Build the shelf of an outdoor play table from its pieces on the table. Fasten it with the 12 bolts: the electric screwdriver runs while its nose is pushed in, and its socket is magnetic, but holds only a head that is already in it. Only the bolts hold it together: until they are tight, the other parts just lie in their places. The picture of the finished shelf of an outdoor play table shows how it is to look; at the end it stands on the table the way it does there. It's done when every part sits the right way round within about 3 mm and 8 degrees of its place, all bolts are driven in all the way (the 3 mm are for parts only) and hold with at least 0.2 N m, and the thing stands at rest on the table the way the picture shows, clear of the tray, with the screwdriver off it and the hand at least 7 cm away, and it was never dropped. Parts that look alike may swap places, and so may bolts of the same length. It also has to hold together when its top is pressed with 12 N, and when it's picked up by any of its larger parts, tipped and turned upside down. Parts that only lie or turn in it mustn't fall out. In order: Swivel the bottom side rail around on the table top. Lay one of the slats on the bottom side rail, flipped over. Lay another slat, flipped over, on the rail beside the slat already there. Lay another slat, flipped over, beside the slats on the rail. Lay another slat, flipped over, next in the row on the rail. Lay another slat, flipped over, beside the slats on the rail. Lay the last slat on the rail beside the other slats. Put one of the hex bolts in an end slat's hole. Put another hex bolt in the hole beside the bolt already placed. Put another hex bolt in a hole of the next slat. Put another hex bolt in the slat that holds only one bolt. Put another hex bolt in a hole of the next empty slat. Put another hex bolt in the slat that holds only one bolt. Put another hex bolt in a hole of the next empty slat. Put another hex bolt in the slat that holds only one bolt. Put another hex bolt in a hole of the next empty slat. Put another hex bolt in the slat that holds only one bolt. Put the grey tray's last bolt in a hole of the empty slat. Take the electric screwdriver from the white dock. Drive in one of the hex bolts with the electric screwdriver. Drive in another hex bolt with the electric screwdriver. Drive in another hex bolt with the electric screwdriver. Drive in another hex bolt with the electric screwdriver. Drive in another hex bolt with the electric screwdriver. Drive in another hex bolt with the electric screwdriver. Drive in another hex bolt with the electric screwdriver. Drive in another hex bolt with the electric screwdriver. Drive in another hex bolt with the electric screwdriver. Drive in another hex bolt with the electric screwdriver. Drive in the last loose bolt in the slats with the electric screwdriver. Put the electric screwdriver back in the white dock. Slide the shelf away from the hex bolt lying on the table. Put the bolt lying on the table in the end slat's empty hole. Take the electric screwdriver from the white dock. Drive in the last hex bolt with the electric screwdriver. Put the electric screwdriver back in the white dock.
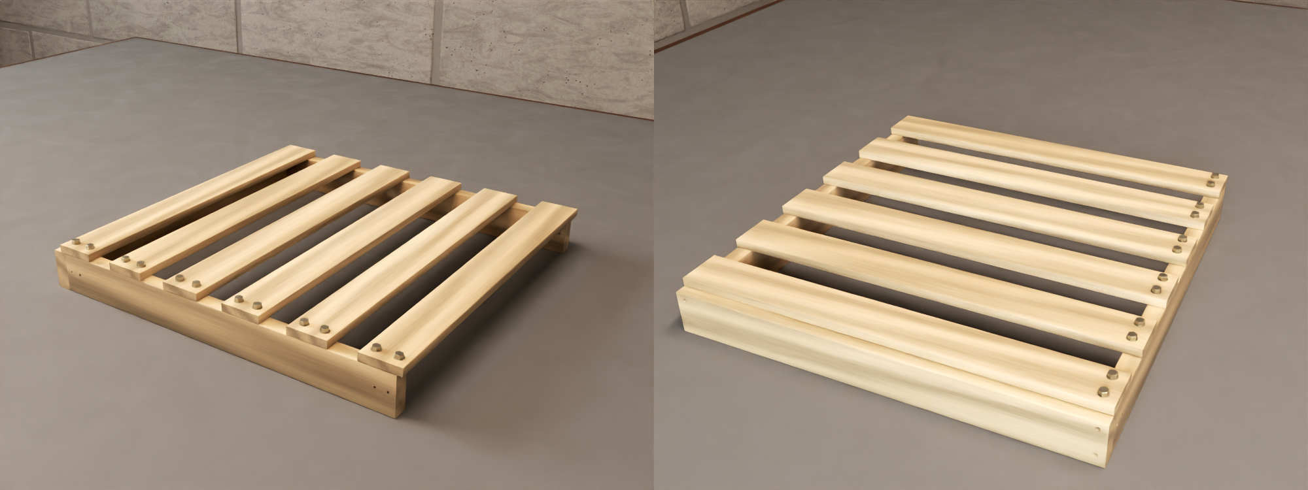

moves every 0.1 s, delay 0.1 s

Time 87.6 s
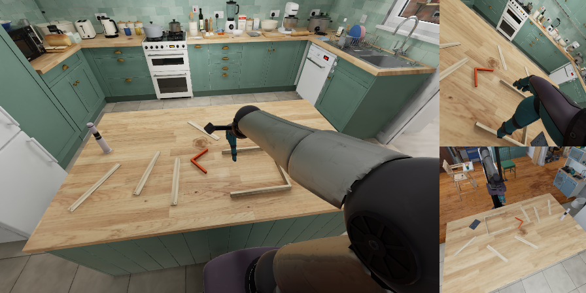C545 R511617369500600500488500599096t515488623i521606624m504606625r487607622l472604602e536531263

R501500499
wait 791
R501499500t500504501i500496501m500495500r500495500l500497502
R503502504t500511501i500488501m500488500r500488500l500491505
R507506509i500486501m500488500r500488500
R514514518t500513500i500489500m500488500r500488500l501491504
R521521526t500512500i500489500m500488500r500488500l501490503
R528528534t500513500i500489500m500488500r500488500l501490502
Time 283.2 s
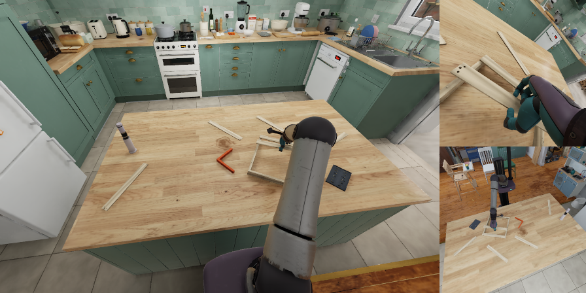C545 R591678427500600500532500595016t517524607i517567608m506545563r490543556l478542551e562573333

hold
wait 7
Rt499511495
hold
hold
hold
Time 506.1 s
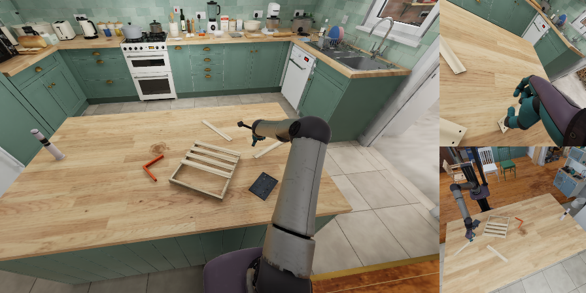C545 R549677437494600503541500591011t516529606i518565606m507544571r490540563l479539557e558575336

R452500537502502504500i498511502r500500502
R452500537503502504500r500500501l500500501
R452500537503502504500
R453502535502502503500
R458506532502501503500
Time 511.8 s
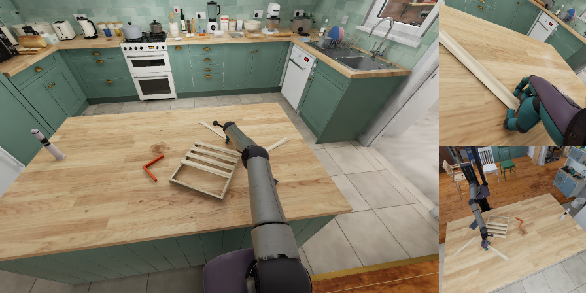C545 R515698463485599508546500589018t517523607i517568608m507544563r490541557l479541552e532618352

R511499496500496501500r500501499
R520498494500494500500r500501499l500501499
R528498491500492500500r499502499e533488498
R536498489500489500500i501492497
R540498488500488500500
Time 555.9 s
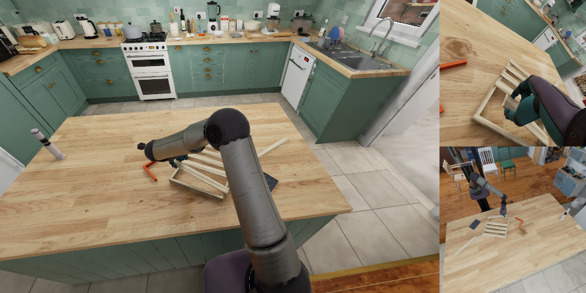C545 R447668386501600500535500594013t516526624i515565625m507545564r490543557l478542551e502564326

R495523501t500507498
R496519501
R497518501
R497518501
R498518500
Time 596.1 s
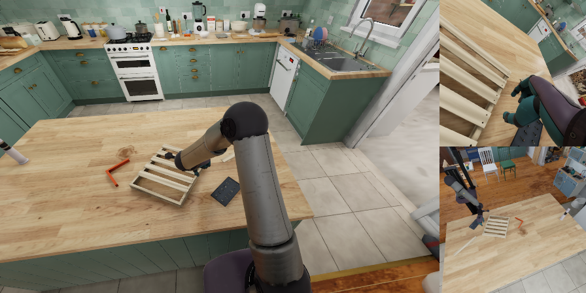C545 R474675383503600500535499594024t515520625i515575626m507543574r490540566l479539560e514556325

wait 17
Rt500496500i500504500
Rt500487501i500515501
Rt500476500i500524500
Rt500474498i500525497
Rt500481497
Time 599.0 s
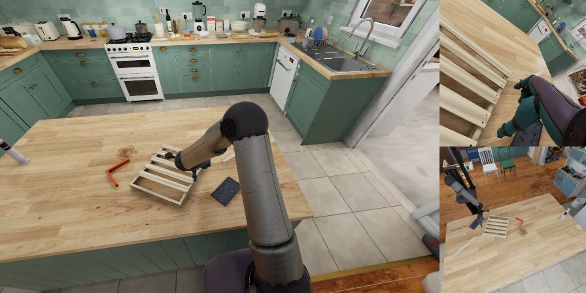C545 R474675383503600500535499594066t515490623i515599626m507543574r490540566l479539560e514556325

R521500518500491500500t500513490
R530500526500487501500t501513484i500493488
R538500533500483501500t501511486i501489482
R543500537500480501500t500506492i501490484
R545500539500479501500t499502498i500499501
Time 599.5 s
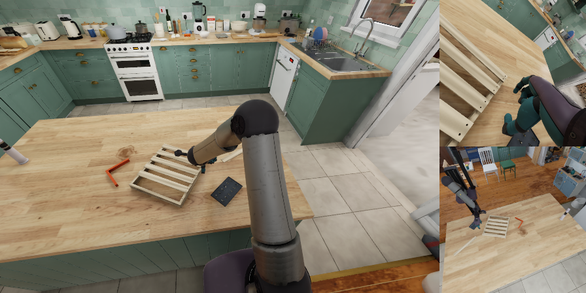C545 R485675394503600500517500599030t516516608i516579611m507543574r490540566l479539560e524555327

R546501540500479501500t501510498i501492500m500500498r500500498l500500498e540508512
R546501541500479501500t501516496i502485496m500500497r500500497l501500497
R546501541500479502500t502520493i504479489m500500497r500500497
R545501541501480502500t500492501i500506498m499500502r500500502l500500502
R545501541501480501500r500500502l500500502
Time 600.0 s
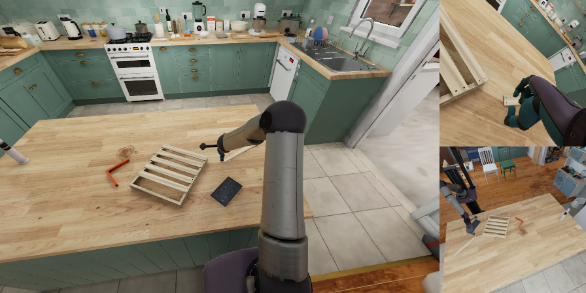C545 R505676412502600499485501599003t517534602i519561605m507543571r490540563l479539557e545562333

R544500541501480501500t499485504r500500502
R545499541500479501500l500500501
R545500539501479501500
R543502537501480501500e549577504
R535507530501484501500
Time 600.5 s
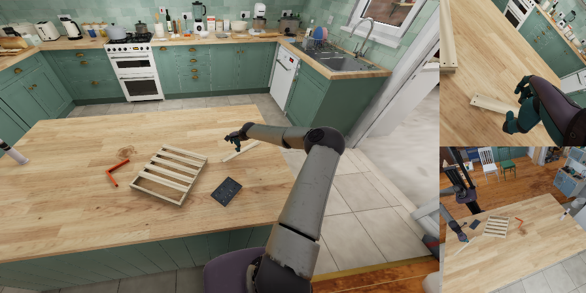C545 R527676429501600499457501590027t516518607i517576608m506543574r490540566l479539560e580591334

R526512522500488501500
R515514512500492500500
R506512505
R501507501
hold
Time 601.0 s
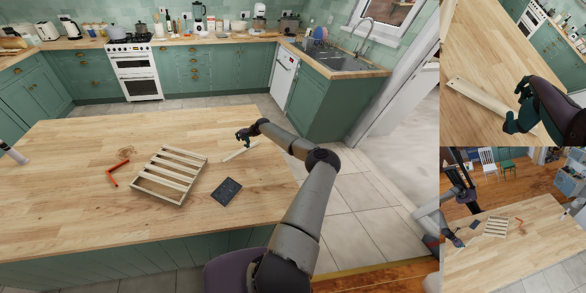C545 R536681437500600499444501583027t516518607i517576608m506543574r490540566l479539560e583605336

hold
hold
hold
R500499499
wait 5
R499502498
R499506497
R499514496
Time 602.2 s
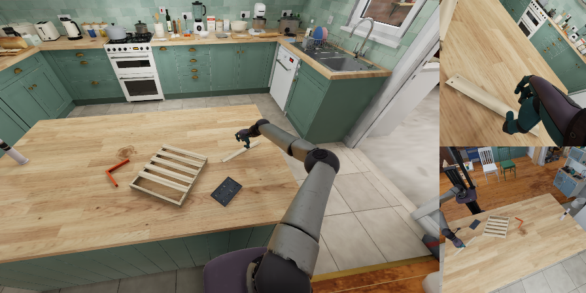C545 R536682436500600499444501583027t516518607i517576608m506543574r490540566l479539560e583605336

R499520495
R498524495
R498524495
R499521496
R499518497
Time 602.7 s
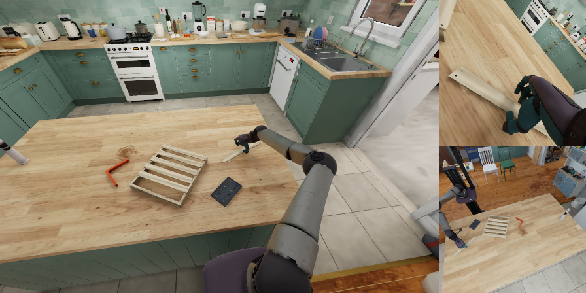C545 R535693435500600499444501583027t516518607i517576608m506543574r490540566l479539560e583610336

R500514498
R500510499
R500506499e501508500
R499504499
hold
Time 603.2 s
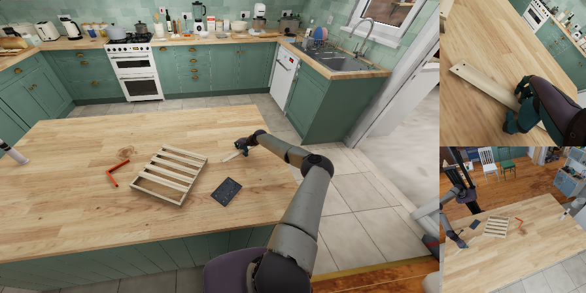C545 R535698435500600500444500583027t516518607i517576607m506543574r490540566l479539560e583613337

Ri499500500
Ri499500501
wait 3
R500501499
R500499499
hold
Ri499501502
R500499498
Ri499502501
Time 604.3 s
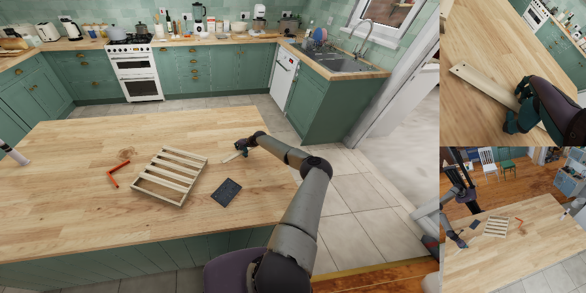C546 R536700430500600500444500583026t516518607i516575608m506543574r490540566l479539560e584616332

hold
R500500499
Rt500504500i500495500
Rt501505500i501495500
Ri501495500
Ri501495500
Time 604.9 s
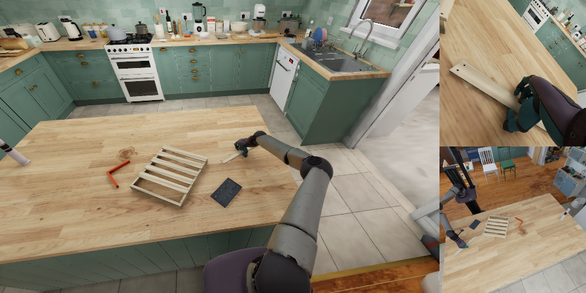C546 R536700430500600500444500583021t517522607i517572608m506543574r490540566l479539560e584616331

Rt500501500i501495500
Rt500501500i501495500
Rt500503500i500499500
Rt500501499i500498499
Rt500505498i500494497m501500498r500500498l500501498
Rt500509497i501490496m501500497r500500497l501500497
Rt501510497i502490496m500500497l501500497
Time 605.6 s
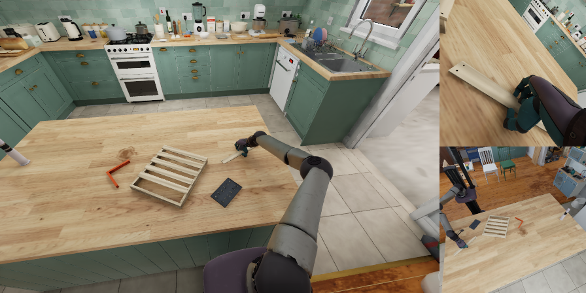C546 R537700429500600499444501583016t517524606i517567607m506543573r490540565l479539559e584616331

Rt501511496i502488495m500500497r500500497l501500497
Rm500500497r500500497
Rm500500497l500500498
Rm500500497r500500497l500500498
Rm500500497l500500498
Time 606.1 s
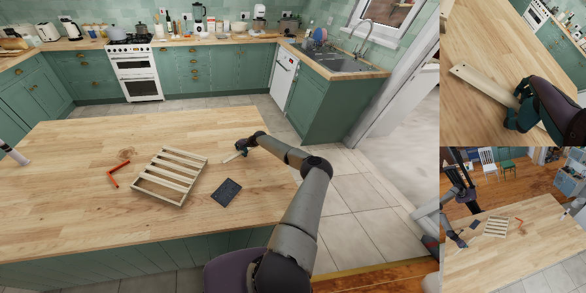C546 R537700430500600499444501583016t517524607i517567608m506543568r490540560l479539554e584616332

Rm500500497r500501497l500501498
Rm500500497l500501498
Rm500501498
Rm500501498r499501499l500501499
Rm500501499l500501499
Rm500501499r500501499
Rr500502499
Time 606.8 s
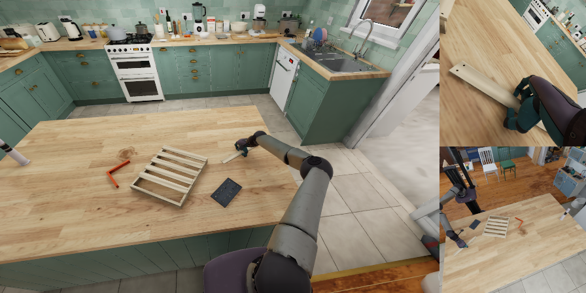C546 R537700430500600499444501583017t517524607i517567608m506545563r490542556l478541551e584616332

R500499499501501500500
R500498499
R500494499
R500488499
R500478499i502488495
R499471498500499500500
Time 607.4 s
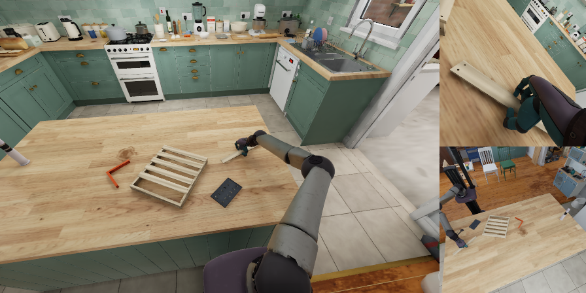C546 R537697429500600500445500584017t518524607i517567608m506545563r490543556l478541551e585613331

R496467497500497500500
R490470493500494500500
R481476487500490500500
R474483482500486500500t499511496e503499498
R467490477499482500500
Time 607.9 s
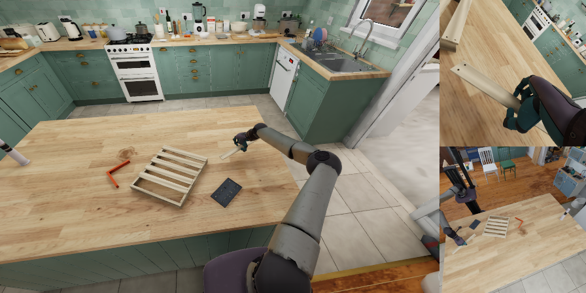C546 R531685426500600500436500577017t518524607i517567608m506545563r490543556l478541551e586607329

R464494475499479500500
R462496473500478500500
R461496473500478501500
R461496473500478501500t501511495
R461496473500478500500e492511506
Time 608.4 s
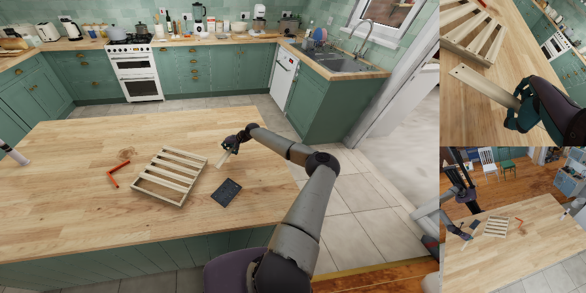C546 R516683416500600500417500555017t516525607i517567608m506545563r490543556l478541551e586609330

R461495473500478500500
R461495473500478500500
R461495474499478501500
R461495474499478500500
R462495473500478500500
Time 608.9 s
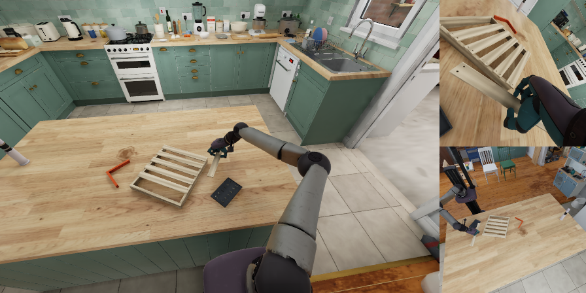C546 R497681404500600500402500520017t517525607i517567608m506545563r490543556l478541551e579612334

R462495473500479500500
R461496473500478500500e478508511
R461496473500478500500
R461496473500478500500
R462496474499479500500
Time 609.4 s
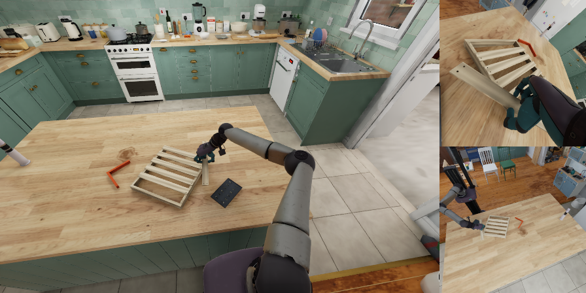C546 R481680393500600500401500490017t517525607i517567608m506545563r490543556l478541551e572615338

R462496474499479501500t500511495
R462496473500478501500e467507510
R462495473500478501500
R463495473500478500500
R463494474500478500500
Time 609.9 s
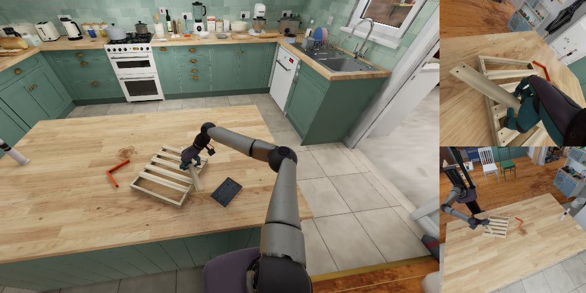C546 R462677381500600500411499454016t517525607i517567608m506545563r490543556l478541551e555615344

R463496473500478500500
R462496473500478500500
R462496473500479500500e454505503
R462496474500479500500
R462496474500478500500
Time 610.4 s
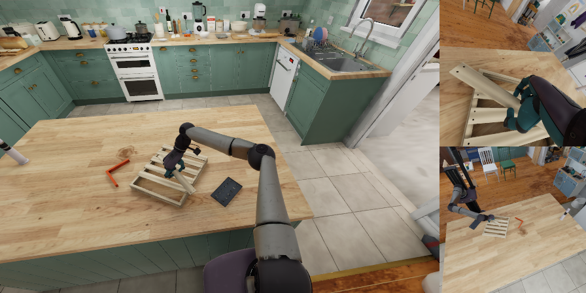C545 R441675375500600499433500426016t517525607i517567608m506545563r490543556l478541551e533615353

R462494474500478500500
R463496473500479500500
R466499475500480500500
R471504479500483500500
R479511484500487500500
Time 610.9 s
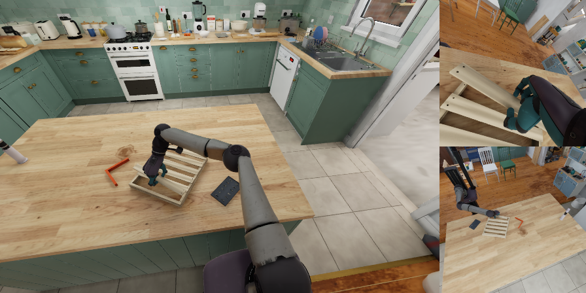C545 R428668365500600499457499410016t517525607i517567608m506545563r490543556l478541551e513610349

R487516489501492500500
R494515494
R498511497
R501506499
hold
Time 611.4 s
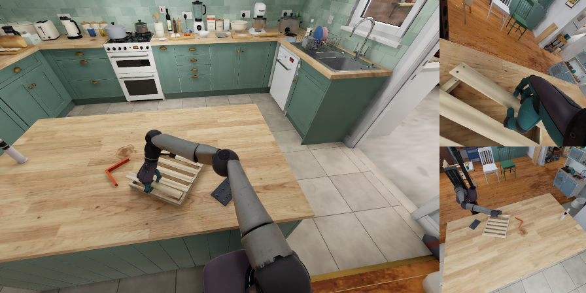C545 R424674362501600500464500407016t517525607i517567608m506545563r490543556l478541551e507612347

hold
hold
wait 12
Rt499511495
hold
hold
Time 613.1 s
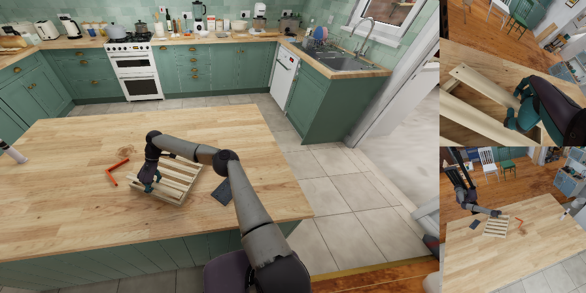C545 R424674362500600500464500407016t516525607i517567608m506545563r490543556l478541551e507613348

hold
hold
hold
Rt501511495
hold
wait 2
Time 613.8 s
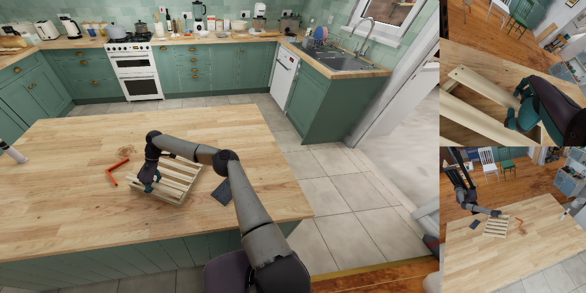C545 R424674362500600500464500407016t516525607i517567608m506545563r490543556l478541551e507613348

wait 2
R501501499
R501504499499500499500
R501508499499500498500
R501511499499500497500
R501513499499500497500
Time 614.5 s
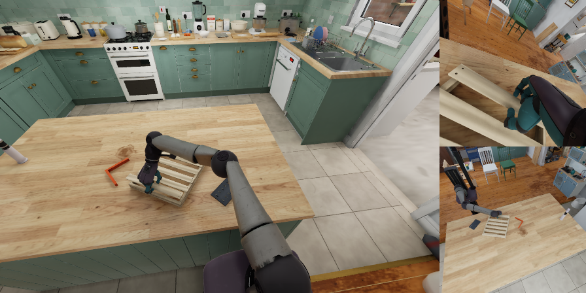C545 R424677362503600499464500407016t516525607i517567608m506545563r490543556l478541551e506614347

R501513499
R501512499
R501510499
R501508499
R501505499
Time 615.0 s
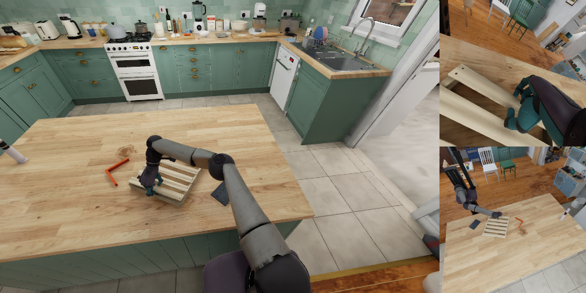C545 R424682362504600498464500407016t516525607i517567608m506545563r490543556l478541551e504617346

R501503499
hold
hold
hold
hold
hold
hold
hold
Ri502488495
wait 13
R502500499t501511495
R502499499500501499500
R503500499500502499500
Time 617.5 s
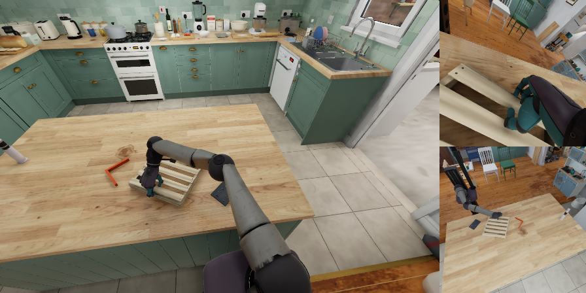C545 R424683362504600498464500407016t516525607i517568608m506545563r490543556l478541551e503617346

R502501499500502500500
hold
R501501500
R502501501
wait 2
R503501500
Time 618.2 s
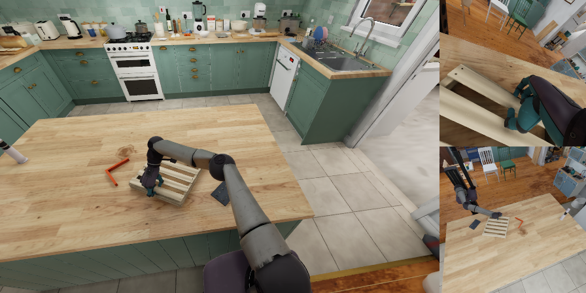C545 R425683362504600498462500407016t516525607i517568608m506545563r490543556l478541551e504617347

R503501499
R502501498
R501501497
hold
R500501498
